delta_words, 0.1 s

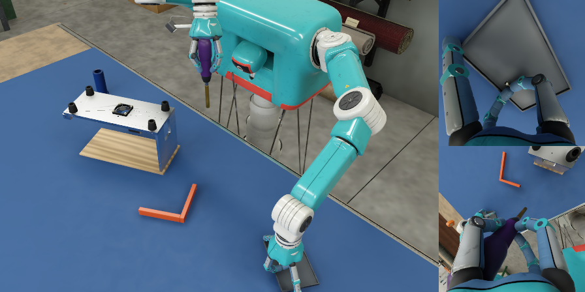R -30 554 931, 2 92 -39, 69 27 67, 23, tips 0 -23 121, 16 0 118, 0 14 118, -20 0 120. L 161 907 560, 0 100 0, 94 0 35, 0, tips 0 6 111, 92 0 112, 0 -6 110, -87 0 115. Base. Camera 910, 0 66 75, 100 -1 0

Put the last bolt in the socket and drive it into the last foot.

R near 1 close 15t499526483i481489488m495490494r531490478 L right 1 down 3 tipaway 0t500494495i495500504m500509493r505500503 B500500500
